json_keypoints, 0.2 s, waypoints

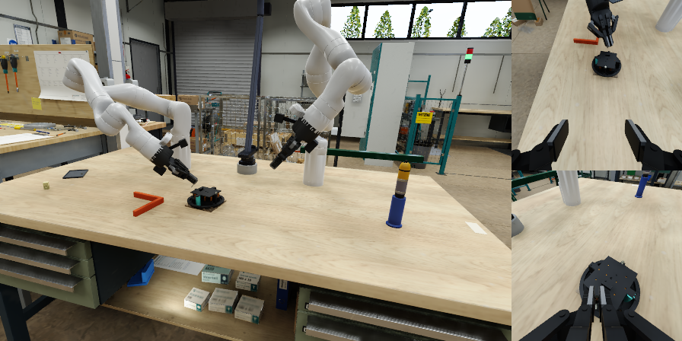R 426 -83 92, -34 67 -66, 89 46 0, 6. L 471 236 200, 0 -61 -79, -100 0 0, 76. Camera 1278 377 410, -93 -24 -29, -26 96 3
{"right": {"points": [467.3, -163.2, 171.5, 414.5, -88.7, 92.5, 437.7, -76.8, 92.5]}, "left": {"points": [470.9, 309.6, 294.4, 423.0, 235.9, 199.7, 518.7, 236.1, 199.5]}}

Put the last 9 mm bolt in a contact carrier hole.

{"right": {"points": [467.2, -162.8, 169.7, 416.5, -86.2, 91.8, 434.3, -76.9, 91.9]}}
